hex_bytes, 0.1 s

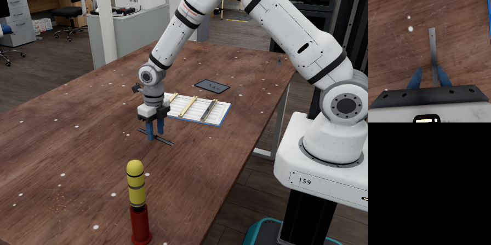R -100 574 901, 0 100 0, 62 0 79, 40. Base. Camera 603, 0 51 86, 100 0 0

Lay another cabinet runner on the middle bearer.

81882F7ED800800800A29800800800
